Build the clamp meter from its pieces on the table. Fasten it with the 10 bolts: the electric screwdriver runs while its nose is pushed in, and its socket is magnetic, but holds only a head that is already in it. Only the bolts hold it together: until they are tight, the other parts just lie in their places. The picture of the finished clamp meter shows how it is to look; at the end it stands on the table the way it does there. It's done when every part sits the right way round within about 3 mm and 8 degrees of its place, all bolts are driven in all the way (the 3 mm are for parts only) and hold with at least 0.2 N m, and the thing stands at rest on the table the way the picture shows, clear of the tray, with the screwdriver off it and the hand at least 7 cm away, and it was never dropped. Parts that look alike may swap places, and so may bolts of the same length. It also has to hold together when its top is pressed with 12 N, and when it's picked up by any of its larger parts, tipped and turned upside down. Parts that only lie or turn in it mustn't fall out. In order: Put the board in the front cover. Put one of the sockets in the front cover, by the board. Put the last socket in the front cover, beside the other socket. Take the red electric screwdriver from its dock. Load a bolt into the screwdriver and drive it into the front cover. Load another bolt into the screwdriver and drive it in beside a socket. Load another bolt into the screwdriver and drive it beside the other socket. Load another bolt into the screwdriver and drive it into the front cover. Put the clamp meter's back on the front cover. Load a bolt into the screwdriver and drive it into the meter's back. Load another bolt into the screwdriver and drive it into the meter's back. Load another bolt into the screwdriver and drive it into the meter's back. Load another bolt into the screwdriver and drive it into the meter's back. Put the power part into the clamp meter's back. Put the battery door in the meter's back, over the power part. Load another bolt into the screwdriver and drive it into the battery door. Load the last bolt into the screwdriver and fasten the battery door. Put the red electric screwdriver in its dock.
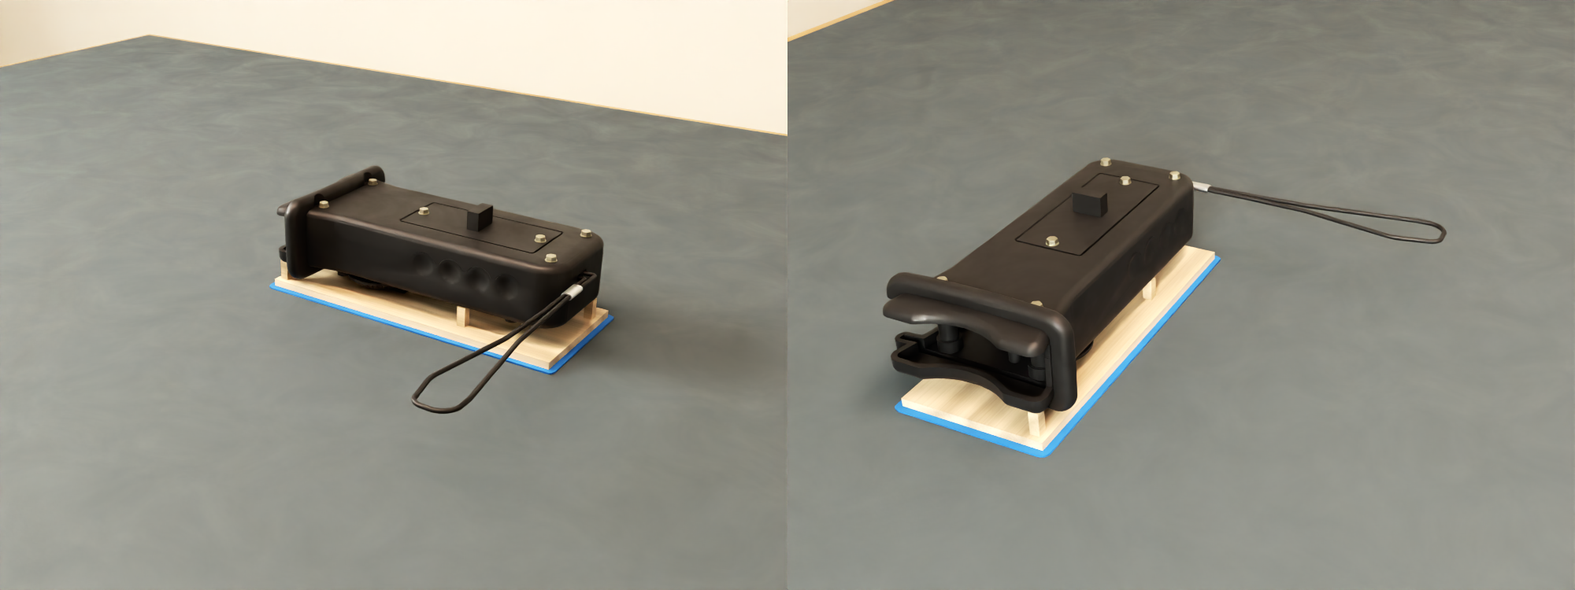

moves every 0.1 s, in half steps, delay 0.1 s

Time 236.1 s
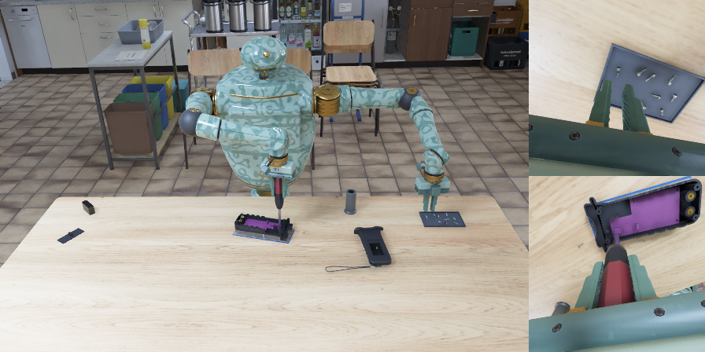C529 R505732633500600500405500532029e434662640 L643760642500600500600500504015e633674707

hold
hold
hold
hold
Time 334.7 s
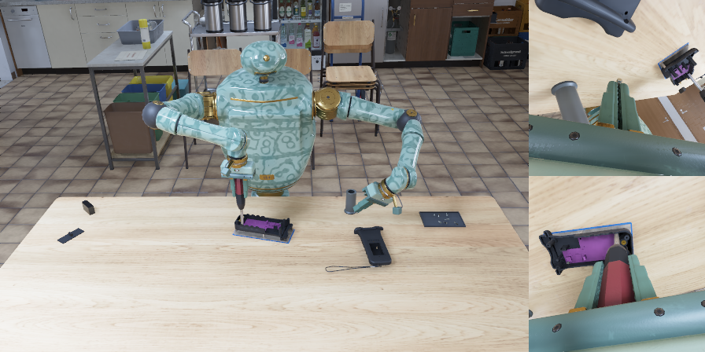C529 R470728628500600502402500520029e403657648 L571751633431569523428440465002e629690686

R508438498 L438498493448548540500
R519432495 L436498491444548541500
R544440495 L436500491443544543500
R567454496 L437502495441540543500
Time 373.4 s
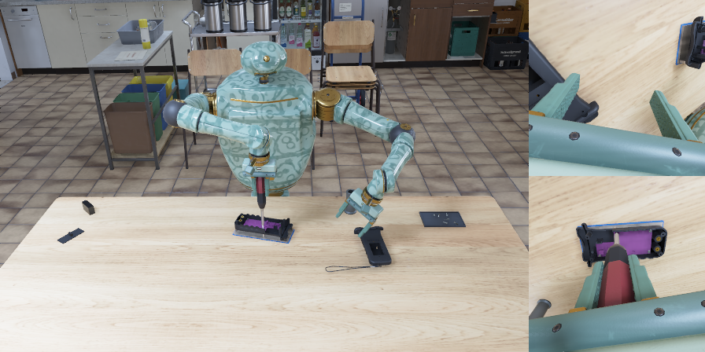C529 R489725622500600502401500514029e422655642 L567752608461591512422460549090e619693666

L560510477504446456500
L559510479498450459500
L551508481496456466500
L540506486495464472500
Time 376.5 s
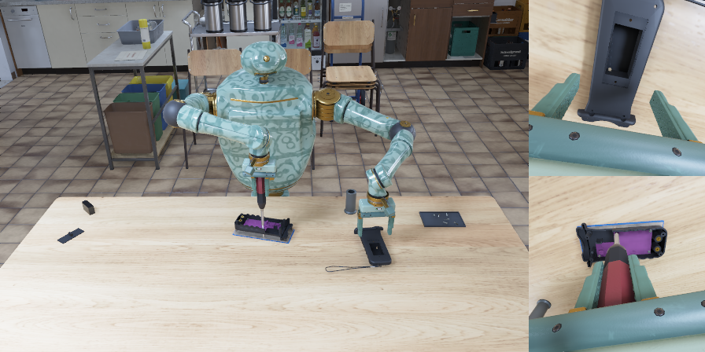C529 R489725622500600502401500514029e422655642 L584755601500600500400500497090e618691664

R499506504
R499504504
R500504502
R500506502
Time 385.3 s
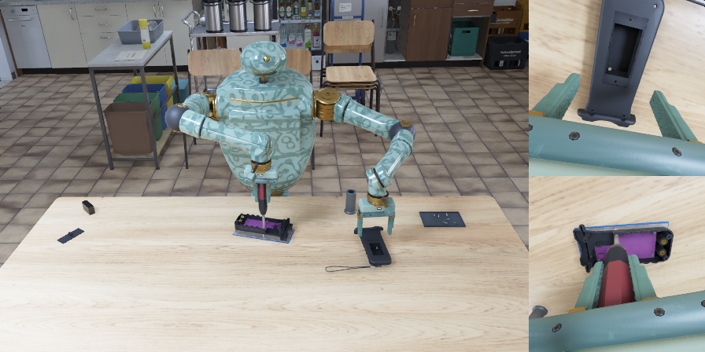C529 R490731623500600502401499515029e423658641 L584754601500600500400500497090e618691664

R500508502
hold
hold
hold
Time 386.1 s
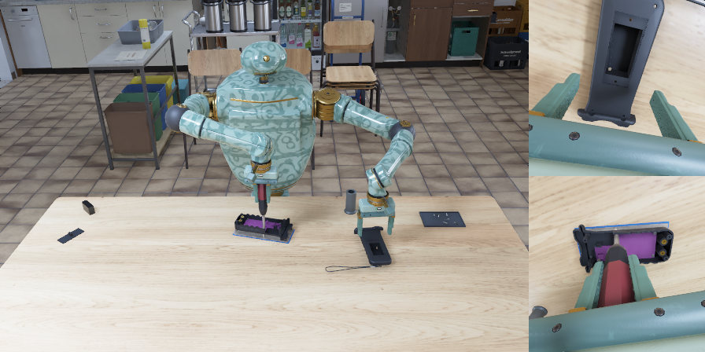C529 R490732623499600502401499515029e423658641 L584754601500600500400500497090e618691664

hold
R500508502
hold
hold
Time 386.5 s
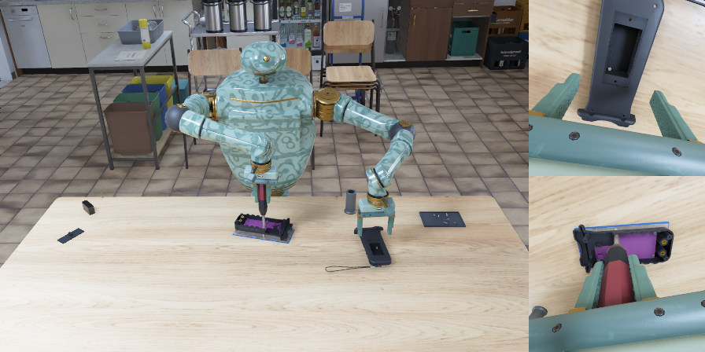C529 R490732623500600502401499515029e423658641 L584754601500600500400500497090e618691664

hold
hold
hold
hold
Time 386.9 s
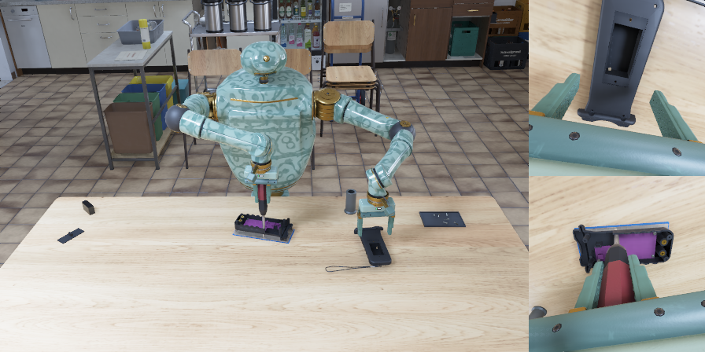C529 R490732623499600502401499514029e423658641 L584754601500600500400500497090e618691664

R500508502
hold
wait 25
R501504504501496498500 L500504500
R501502504501494498500 L500512500
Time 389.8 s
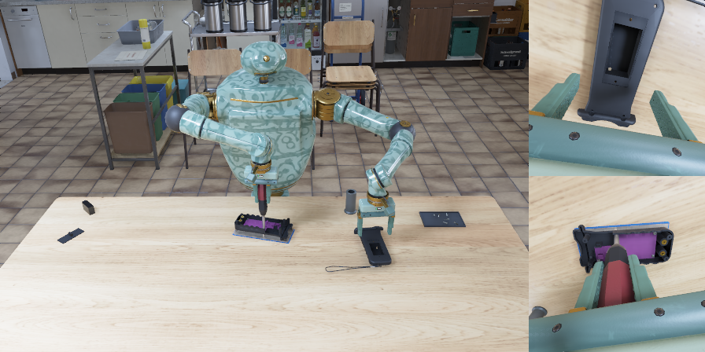C529 R490732623499600502401499514029e423658641 L584755601500600500400500497090e618691664

R501498504501492498500 L500524500500498500500
R501496504501492498500 L502536500
R501494504502494500500 L502540500
R502488501 L500534502
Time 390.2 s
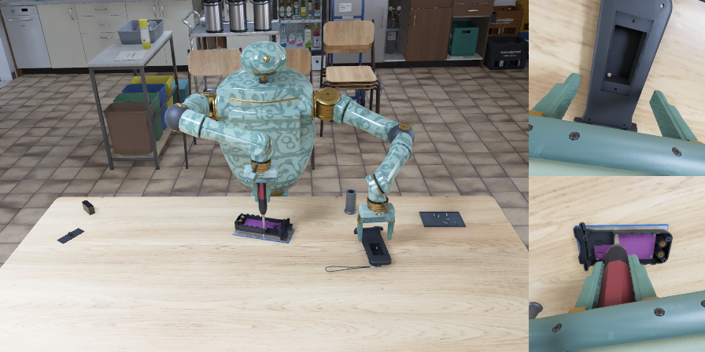C529 R490731623500600502400499508029e423658641 L584762600500600500400500497090e617694664

R500486502 L501524504
R501490504501500498500 L499514502
hold
hold
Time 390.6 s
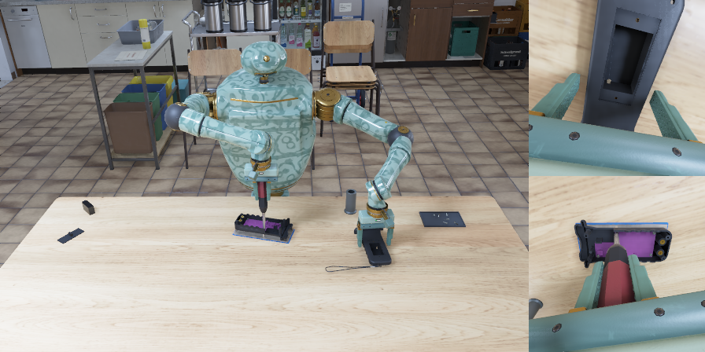C529 R490729623500600503400500508029e423657642 L584766601500600500400500496090e616696664

L500500502500500500460
L500498502500500500460
L500498500500500500460
L500498500500500500490
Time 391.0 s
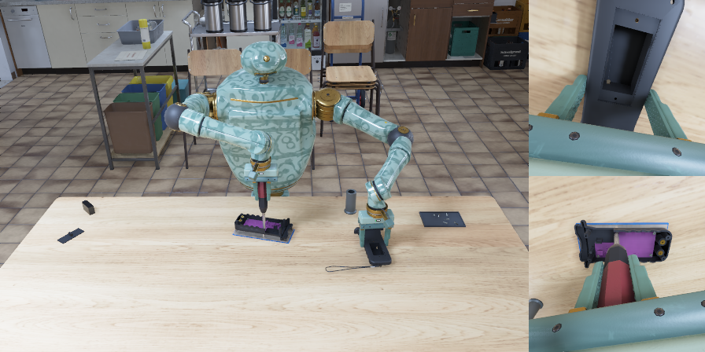C529 R490729623500600503400500508029e423657642 L584766601500600500400500496073e616696664

L499498502500500500490
L499498502500500500490
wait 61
R500492502 L500496502
R500488502 L502490501
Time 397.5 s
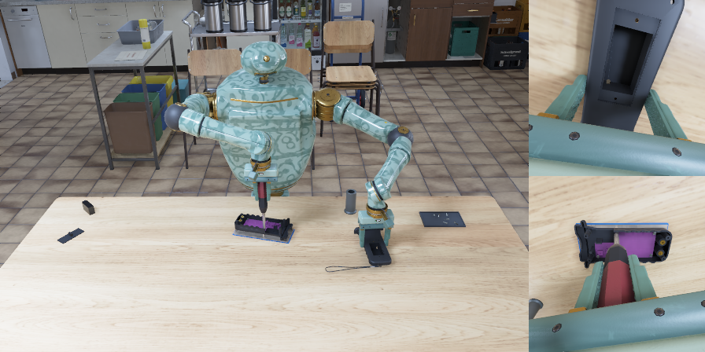C529 R490729623500600503400500508029e423657642 L584766601500600500400500496073e616696664

R500474500 L497478503500502500500
R498456500 L489466507500506500500
R492440500 L475458514500516500500
R483432498498500500500 L455454526500530500500
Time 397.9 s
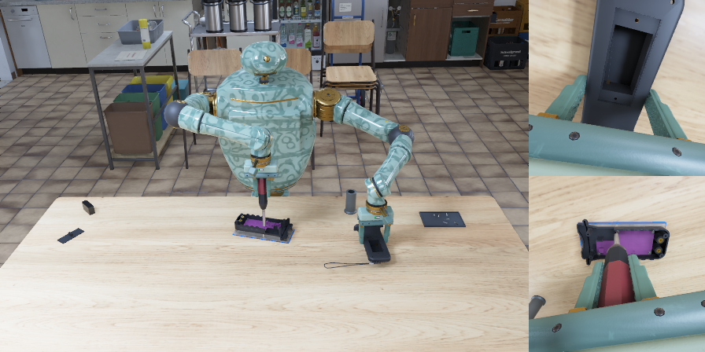C529 R490724623500600503400500508029e422654642 L583762601500600500400500499073e617694664

R461438501 L432460535500542500500
R435450506 L414466542500552500500
R415464506 L406472544500556500500
R402476505498500500500 L406474544502556501500
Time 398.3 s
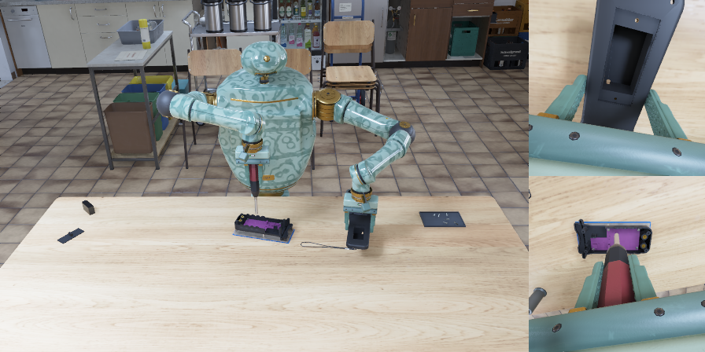C529 R479710623501600501400500508029e410646649 L567753610500600499406501534073e616691662

R398486504 L406476544502558501500
R398494504 L405480542500558500500
R406502505 L405484542500558500500
R417508506499500502500 L404488544500556502500
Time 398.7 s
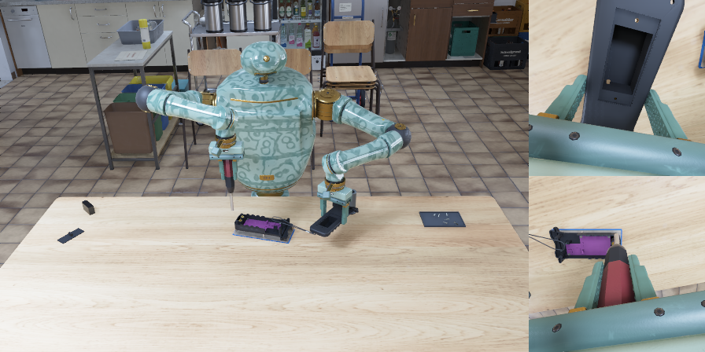C529 R457708624501600500400501508029e392646659 L546748619500600499430501571073e608690653

R439508505 L405490548502556501500
R466504504 L407488550500556502500
R484502504500500500500 L408490552500556502500
L405492550500558502500
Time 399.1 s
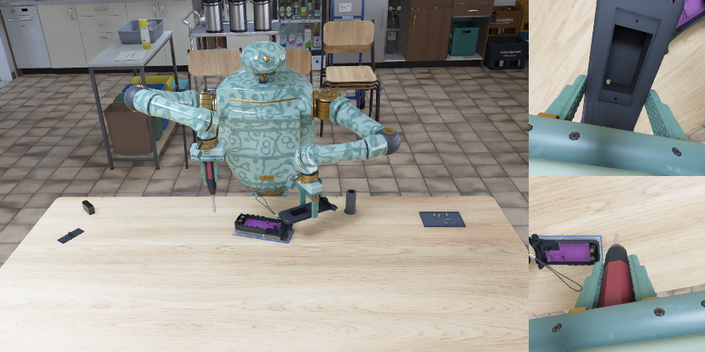C529 R446710625500600500400500508029e385647663 L525746630500600500467500594073e594689642

L409496547500556500500
L410502545500556500500
L417506541500552502500
L430506534500544502500
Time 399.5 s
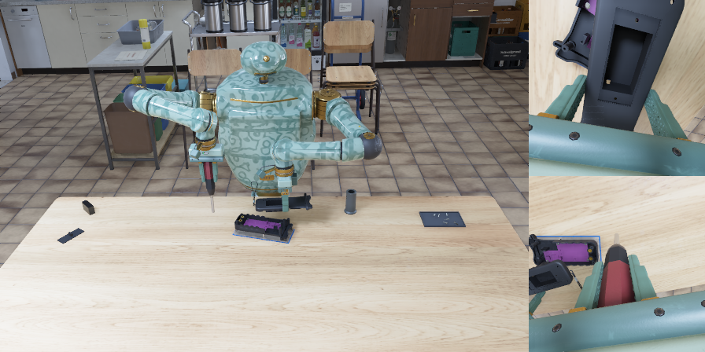C529 R446710625500600500400500508029e385647663 L505746640501600500510500599073e575688634

L450504525500530502500
L471502515500516502500
L487500507500508502500
L497498503
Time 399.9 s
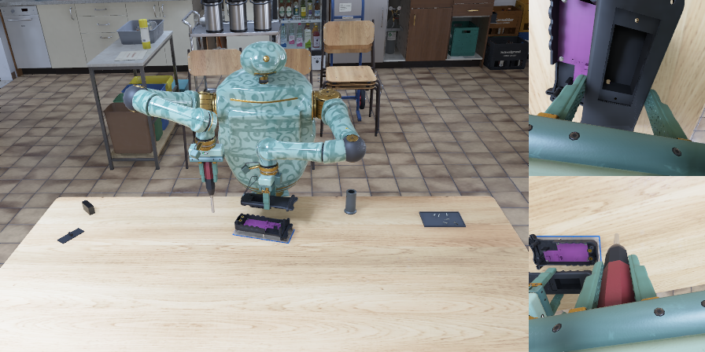C529 R446710625500600500400500508029e385647663 L496747645500600500530500595073e567688633

hold
hold
hold
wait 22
L496502493
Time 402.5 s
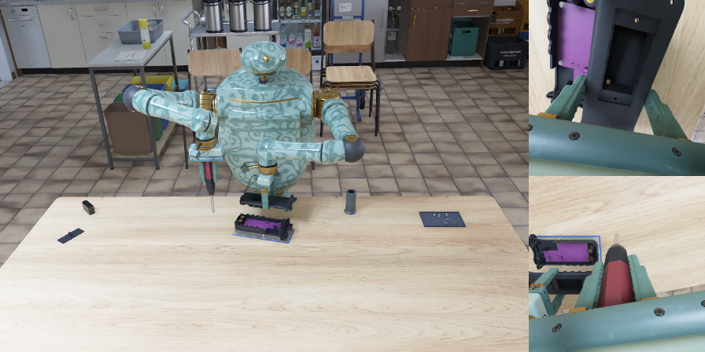C529 R446710625500600500400500508029e385647663 L496747645499600500531500595073e567688633

L493504481
L489508464
L486514444
L483518440
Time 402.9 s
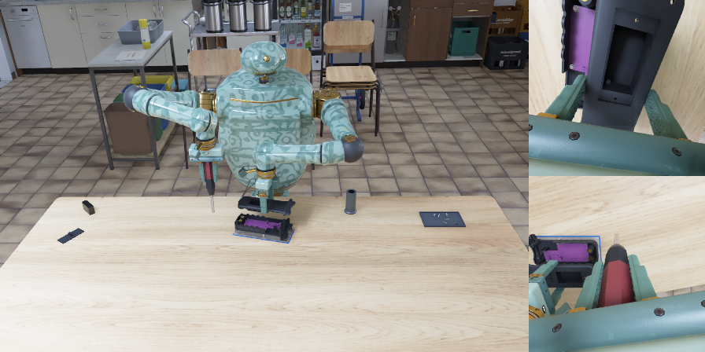C529 R446710625500600500400500508029e385647663 L494749638500600501531499595073e566688632

L483522449498500500500
L490520467
L497514488
L500508500
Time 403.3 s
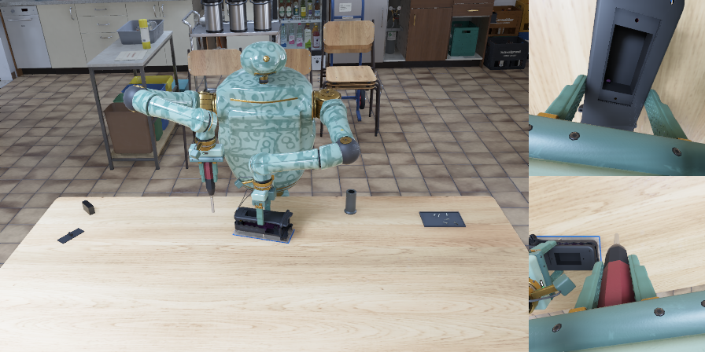C529 R446710625500600500400500508029e385647663 L491754629500600500531500595073e563690632

hold
hold
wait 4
L500502500
L500506500
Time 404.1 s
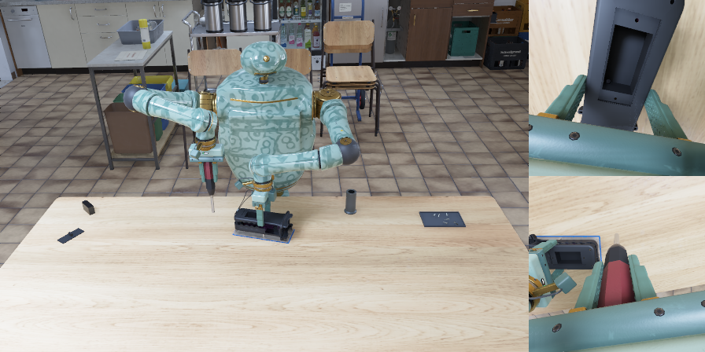C529 R446710625500600500400500508029e385647663 L491754629499600500531500595073e563691632

L500508502
L500498502
hold
hold
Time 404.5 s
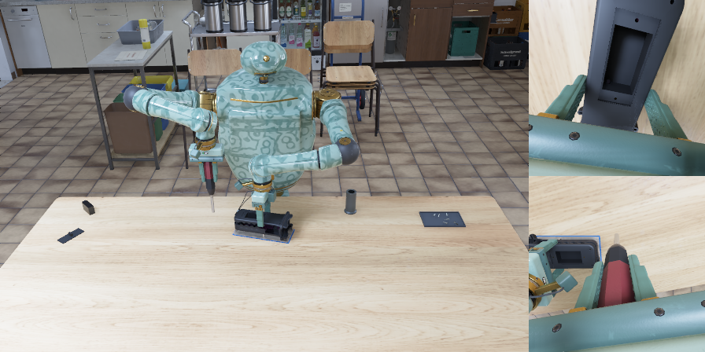C529 R446710625500600500400500508029e385647663 L491755629500600500531500595073e562691632

hold
hold
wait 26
L501500504
L501500506
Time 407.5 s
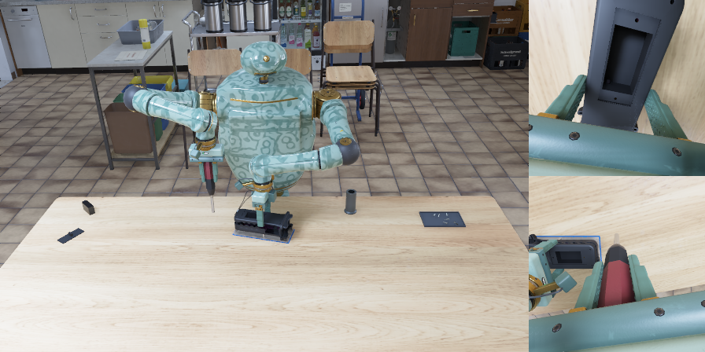C529 R446710625500600500400500508029e385647663 L491755629500600500531500595073e563691632

hold
L499500504
hold
L500498502
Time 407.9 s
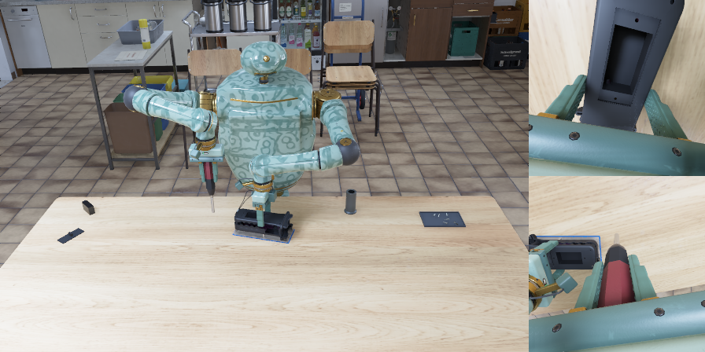C529 R446710625500600500400500508029e385647663 L491755630500600500531500595073e563691632

hold
L502502500
L502506500
L500508502
L500508502
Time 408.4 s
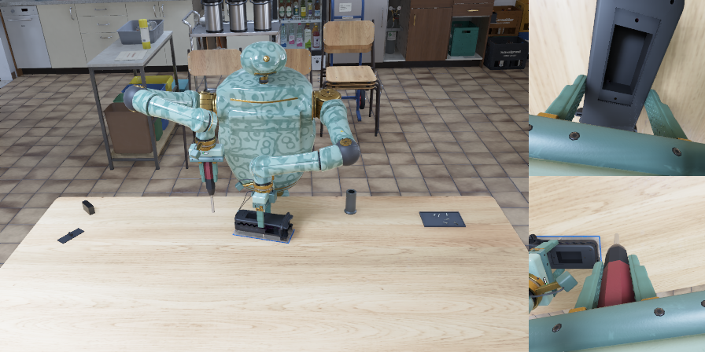C529 R446710625500600500400500508029e385647663 L491756629500600500531500595073e563692633

L500506502
L500506502
L500504500
L500502500
